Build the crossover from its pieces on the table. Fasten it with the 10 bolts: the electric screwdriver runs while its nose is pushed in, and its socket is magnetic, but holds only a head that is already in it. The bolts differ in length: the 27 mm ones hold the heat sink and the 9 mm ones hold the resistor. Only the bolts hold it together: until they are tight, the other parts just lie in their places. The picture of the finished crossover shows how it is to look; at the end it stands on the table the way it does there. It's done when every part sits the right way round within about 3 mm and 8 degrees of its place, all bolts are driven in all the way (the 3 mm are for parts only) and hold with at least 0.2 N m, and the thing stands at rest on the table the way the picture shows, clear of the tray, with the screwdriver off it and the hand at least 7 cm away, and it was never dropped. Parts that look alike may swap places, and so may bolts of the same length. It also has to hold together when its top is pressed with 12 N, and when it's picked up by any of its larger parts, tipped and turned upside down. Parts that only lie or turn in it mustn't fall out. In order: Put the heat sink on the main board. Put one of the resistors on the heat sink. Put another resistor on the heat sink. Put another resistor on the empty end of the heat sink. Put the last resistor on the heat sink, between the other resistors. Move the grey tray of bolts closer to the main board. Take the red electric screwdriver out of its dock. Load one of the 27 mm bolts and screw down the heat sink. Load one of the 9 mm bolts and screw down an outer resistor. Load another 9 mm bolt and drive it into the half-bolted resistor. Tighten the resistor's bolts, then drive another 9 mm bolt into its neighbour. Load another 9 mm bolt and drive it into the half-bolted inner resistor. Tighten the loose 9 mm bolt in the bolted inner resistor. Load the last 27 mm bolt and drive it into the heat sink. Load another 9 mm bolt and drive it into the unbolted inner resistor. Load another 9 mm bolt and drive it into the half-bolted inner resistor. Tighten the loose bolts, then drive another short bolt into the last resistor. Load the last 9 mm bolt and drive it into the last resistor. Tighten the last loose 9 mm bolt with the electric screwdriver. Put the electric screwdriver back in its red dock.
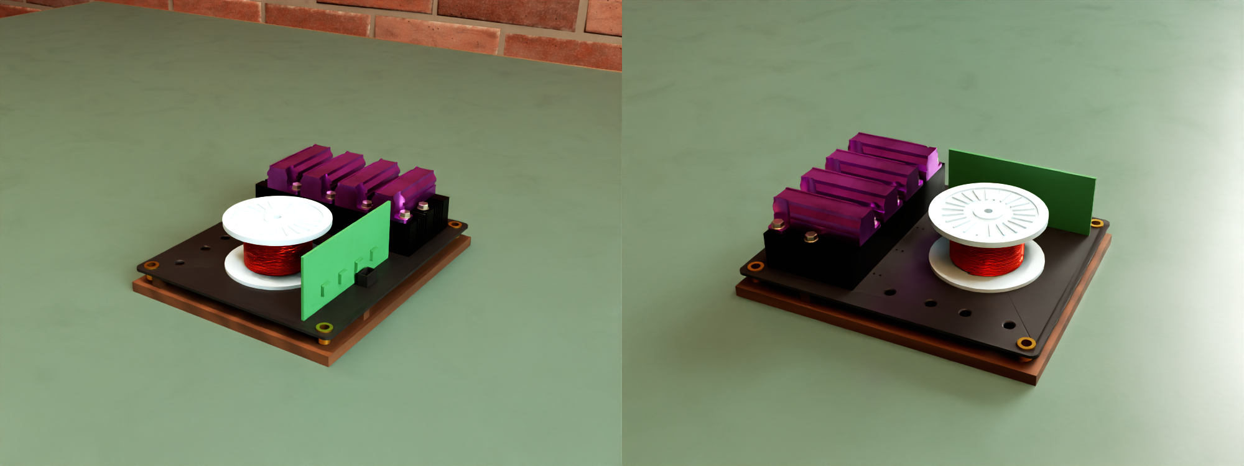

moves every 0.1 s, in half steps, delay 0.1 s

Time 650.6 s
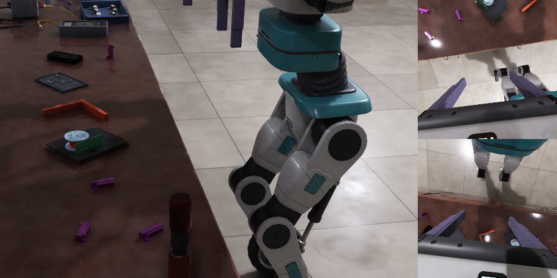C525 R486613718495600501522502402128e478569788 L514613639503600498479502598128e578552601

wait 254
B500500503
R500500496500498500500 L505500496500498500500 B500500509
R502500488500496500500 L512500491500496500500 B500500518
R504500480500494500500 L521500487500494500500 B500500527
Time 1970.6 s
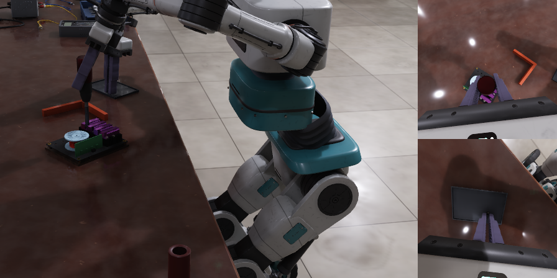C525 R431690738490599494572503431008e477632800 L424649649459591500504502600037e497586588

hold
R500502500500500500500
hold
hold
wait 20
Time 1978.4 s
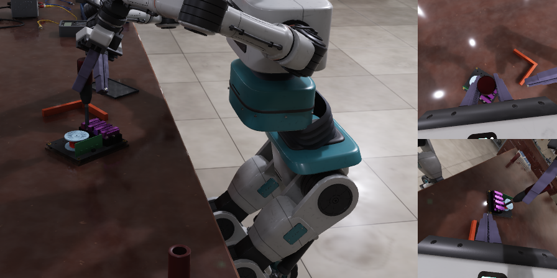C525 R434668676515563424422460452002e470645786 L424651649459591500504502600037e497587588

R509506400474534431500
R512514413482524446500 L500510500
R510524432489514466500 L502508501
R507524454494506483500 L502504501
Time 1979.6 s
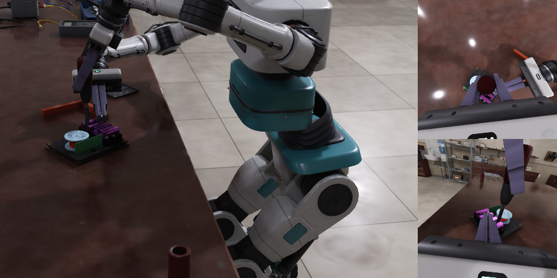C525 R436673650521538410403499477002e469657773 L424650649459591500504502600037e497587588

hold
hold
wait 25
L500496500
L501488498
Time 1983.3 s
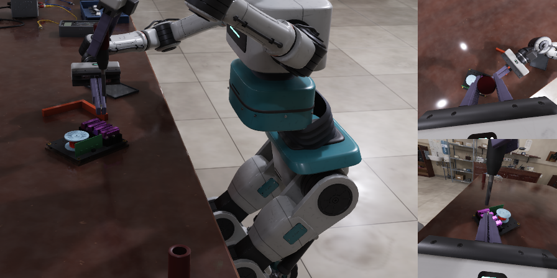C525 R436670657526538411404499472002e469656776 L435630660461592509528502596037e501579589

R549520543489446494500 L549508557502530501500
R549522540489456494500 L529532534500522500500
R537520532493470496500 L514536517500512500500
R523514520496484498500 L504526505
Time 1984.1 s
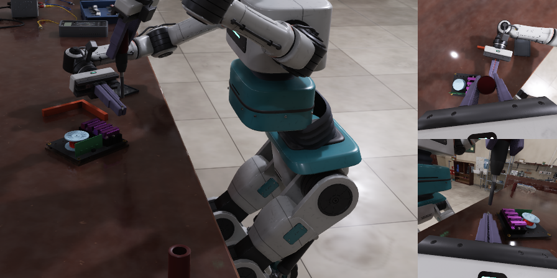C525 R448675669560530426423499437002e467657767 L444636671463591518548502588037e500581589

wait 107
L502500501
L501506503
L501514503
L502520501
L503520499
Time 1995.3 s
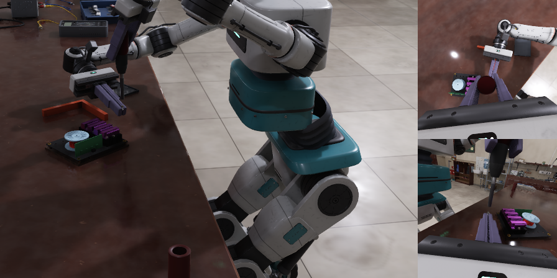C525 R448675669560530426423499437002e467657767 L444638671463591518548502588037e499582589

L500514500
R502498501 L500508500
L500504500
R500500500 L498502499
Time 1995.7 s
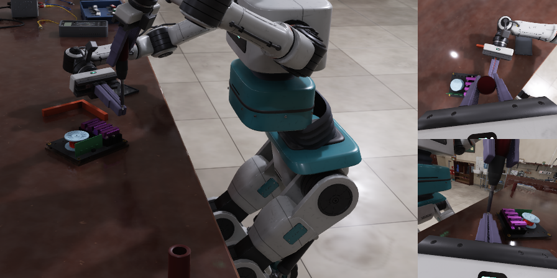C525 R448675669560530426423499437002e467657767 L444642671463591518548502588037e498583589

L501500498
hold
L503498499500498500500
L502498501500496500500
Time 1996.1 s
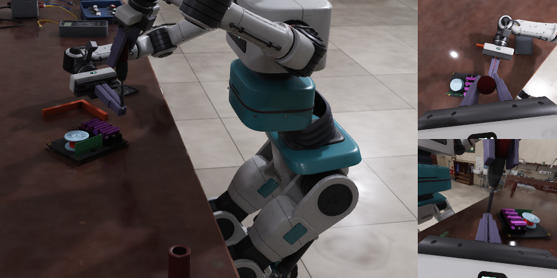C525 R448675669560530426423499437002e467657767 L444642671463591518548502588037e498583589

L501500503500492500500
L498500504500488500500e500486512
L496498500503484499500
L495498497503480499500
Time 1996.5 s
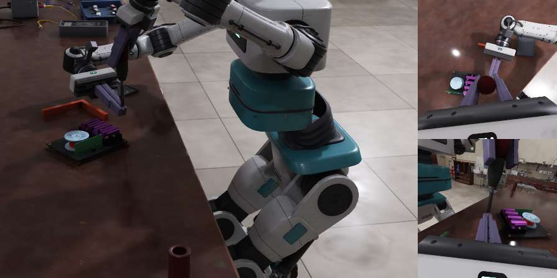C525 R448675669560530426423499437002e467657767 L444642671462591515543503590037e498581591

L497500494502474501500
L499500493502468501500
L502500492502466501500
L503502495500464500500
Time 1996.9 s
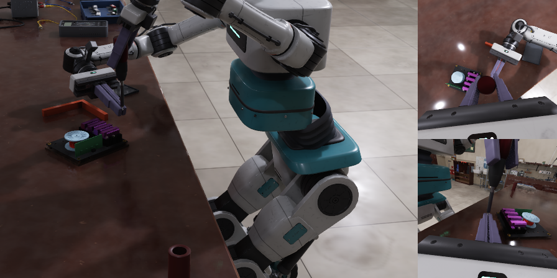C525 R448675669560530426423499437002e467657767 L444642670460591507521501598037e498578595

L502502496500462500500
L499500497500462500500
L499500497500462500500e499480536
L500500496502462501500
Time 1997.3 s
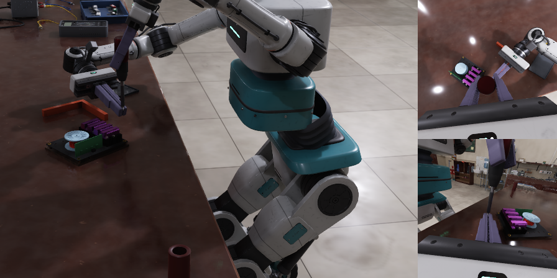C525 R448675669560530426423499436002e467657767 L444642670460591494492503600037e497573603

L501500494502464501500
L501500494502464501500
L502500492502462501500
L503500495500462500500
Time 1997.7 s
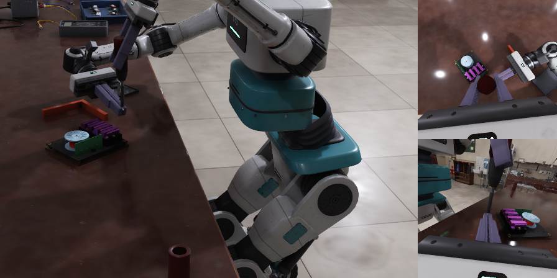C525 R448675669560530426423499437001e467657767 L444642669462591485467502594037e497572608

L505500496500462500500
L504500497500462500500
L504498497502464501500e499492531
L504498497502464501500
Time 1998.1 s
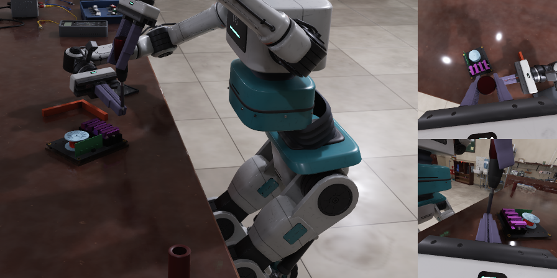C525 R448675669560530426423499436002e467657767 L444643668470591473438503578037e496570618

L505498496502462501500
L505500496502462501500
L505500496502464501500
L504498497500470500500
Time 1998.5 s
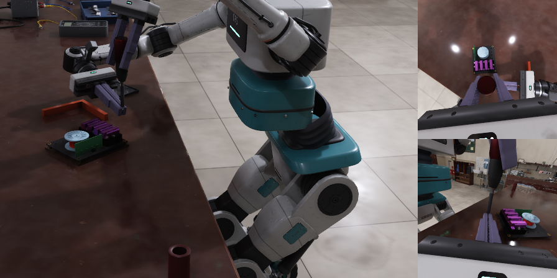C525 R448675669560530426423499437001e467657767 L445643667477591466420502560037e495570623

L501498498500492500500
L500498500502508501500
L500498500502508501500
hold
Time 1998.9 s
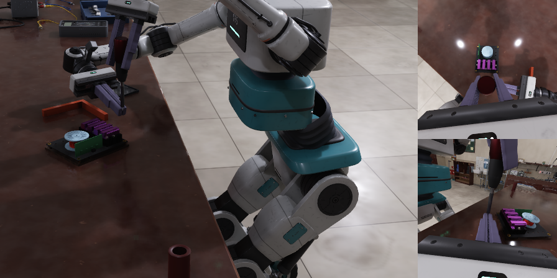C525 R448675669560530426423499437001e467657767 L445643667480591465415502553037e495570624

hold
hold
hold
hold
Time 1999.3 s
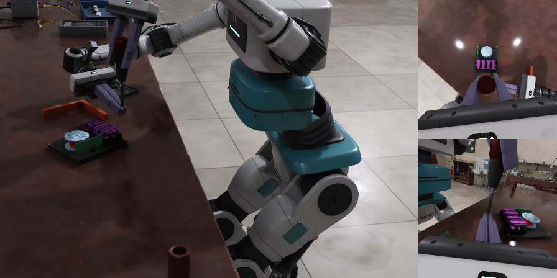C525 R448675669560530426423499437001e467657767 L445643667480591465415502553037e495571624

hold
hold
hold
hold
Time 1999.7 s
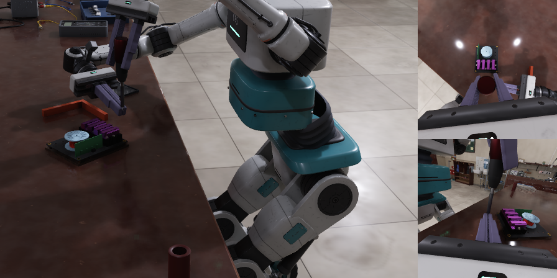C525 R448675669560530426423499437001e467657767 L445643667480591465415502553037e495571624

hold
hold
hold
hold
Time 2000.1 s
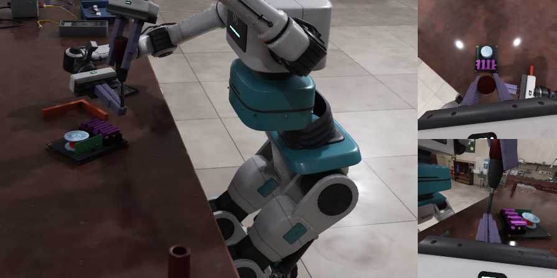C525 R448675669560530426423499437001e467657767 L445643667480591465415502553037e495571624

hold
hold
hold
hold
hold
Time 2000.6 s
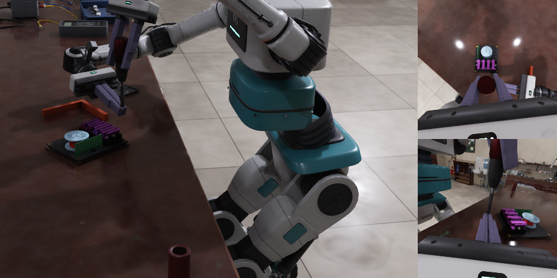C525 R448675669560530426423499437001e467657767 L445643667480591465415502553037e495571624

hold
hold
hold
hold
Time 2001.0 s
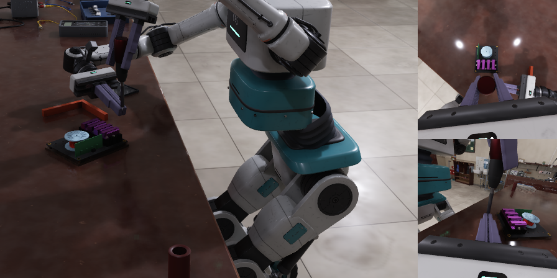C525 R448675669560530426423499437001e467657767 L445643667480591465415502553037e495571624

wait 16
R500500500500500500515
R500500500500500500508
hold
hold
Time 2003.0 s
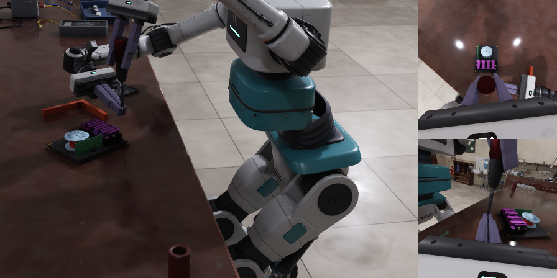C525 R448675669560530426423499437002e467657767 L445643667480591465415502553037e495571624

hold
hold
hold
hold
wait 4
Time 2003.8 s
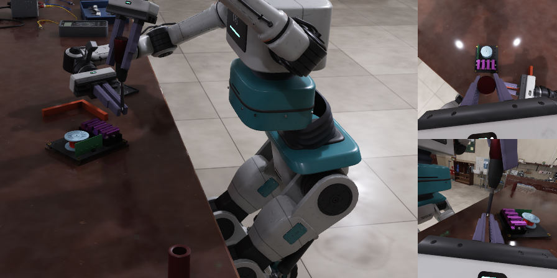C525 R448675669560530426423499437010e467657767 L445643667480591465415501553037e495571624

hold
hold
hold
hold
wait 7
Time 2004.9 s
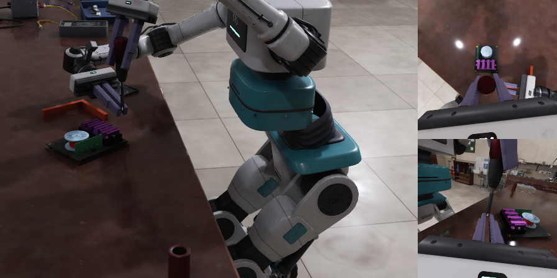C525 R448675669560530426423499437010e467657767 L445643667480591465415501553037e495571624

hold
hold
hold
hold
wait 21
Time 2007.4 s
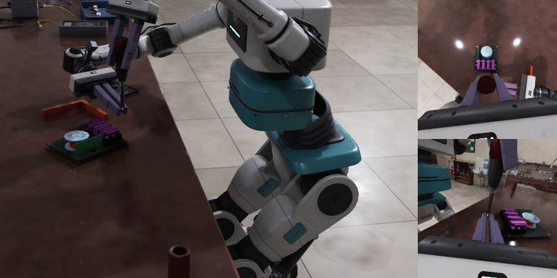C525 R448675669560530426423499437010e467657767 L445643667480591465415501553037e495571624

hold
hold
hold
hold
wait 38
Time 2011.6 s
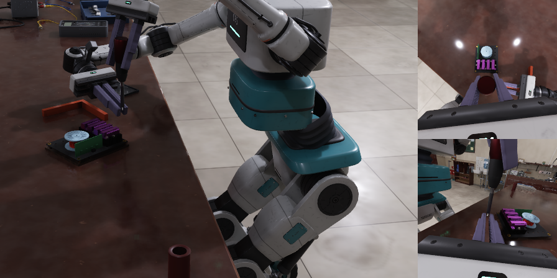C525 R448675669560530426423499437010e467657767 L445643667480591465415501553037e495571624

hold
hold
hold
hold
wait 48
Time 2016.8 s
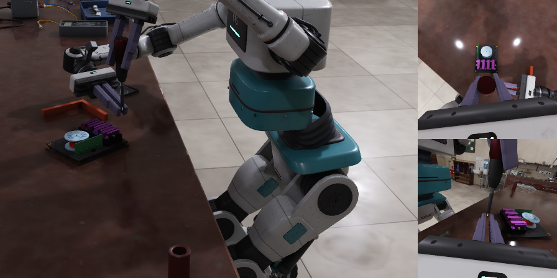C525 R448675669560530426423499437010e467657767 L445643667480591465415501553037e495571624

hold
hold
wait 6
R498498504 L500494500
R492496510 L500484500
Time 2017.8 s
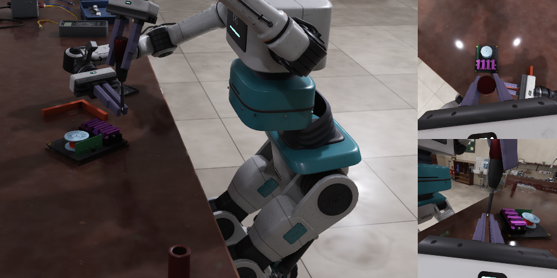C525 R448675669560530426423499437010e467657767 L445642667480591465415501553037e495570624

R484490521 L495474497501508498500
R476482530 L483470493501524498500
R473472533 L466474488504542497500
R474464531 L448486483504558497500e502508446
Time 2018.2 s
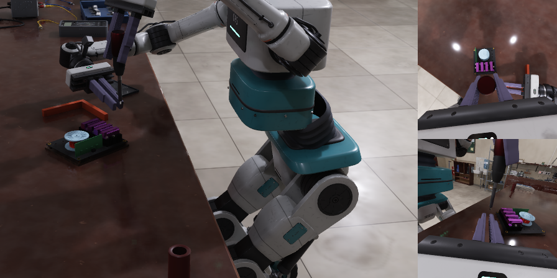C525 R444672674560530426423499437010e466655767 L442637666476592469423502564037e496570621

R479466525 L438500480503566499500
R488476518 L438510480499568502500
R492486510 L449524485498560504500
L464538491499542506500
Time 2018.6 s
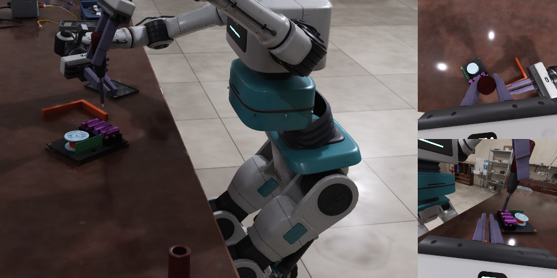C525 R440665679560530426423499437010e464651769 L429640660463592486467501594037e495576605

L481538497498524504500
L493526501499510502500
L501514503500502500500
hold
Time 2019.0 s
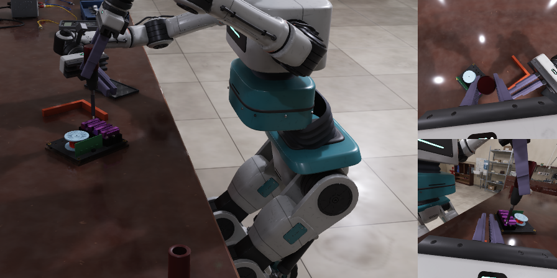C525 R440665679560530426423499437010e464651769 L426646660460591489478501597037e493579602

hold
L500498500
hold
hold
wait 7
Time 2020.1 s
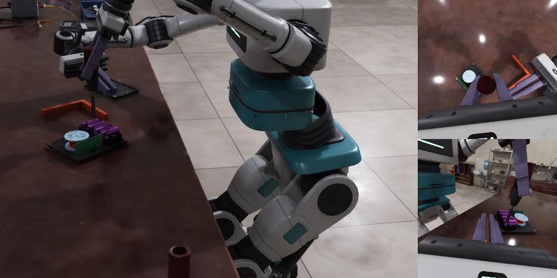C525 R440665679560530426423499437010e464651769 L426646660460591489477502597037e493579602

hold
hold
hold
hold
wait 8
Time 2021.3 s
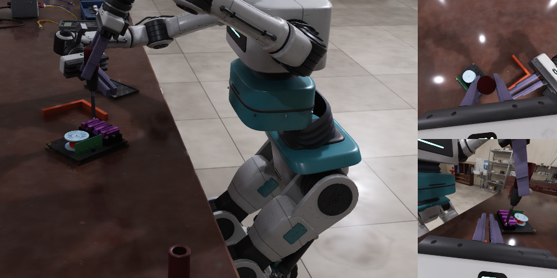C525 R440665679560530426423499437010e464651769 L426646660460591489477502597037e493579602

hold
hold
hold
hold
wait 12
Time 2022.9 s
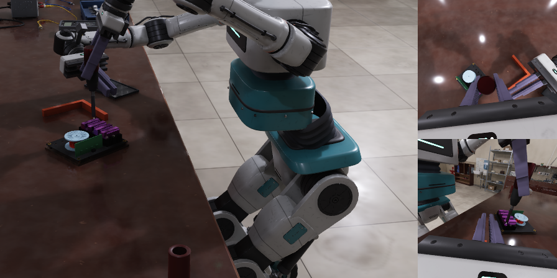C525 R440665679560530426423499437010e464651769 L426646660460591489477502597037e493579602

hold
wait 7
L503500499
L503502499
L501504498
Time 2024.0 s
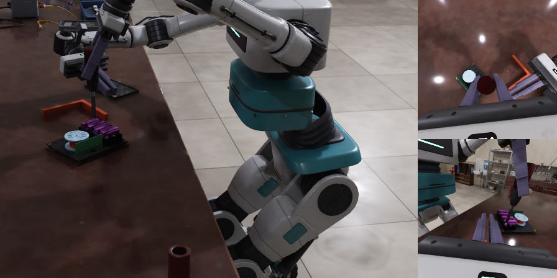C525 R440665679560530426423499437010e464651769 L426647660460591489477502597037e493579602

hold
L500502500
hold
L499500502
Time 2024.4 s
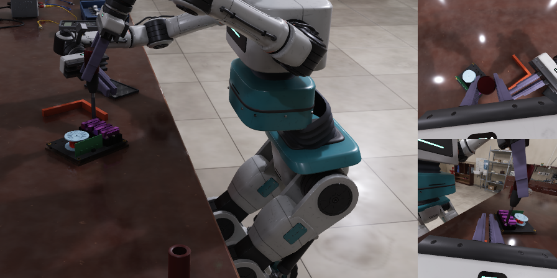C525 R440665679560530426423499437010e464651769 L426648659460591489477502597037e493580602

L500500500
L503500499
hold
L504498502
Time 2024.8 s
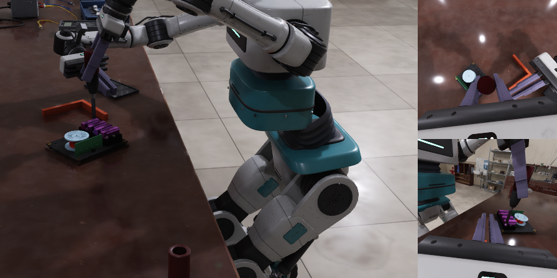C525 R440665679560530426423499437010e464651769 L426648659460591489477502597037e493580602

L501498503
L498498504
L497500501
L497500496
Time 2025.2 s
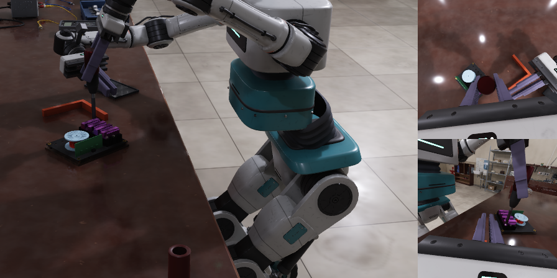C525 R440665679560530426423499437010e464651769 L426648660460591489477502597037e493580602

L500500496
L505500498
L506500501
L500500504
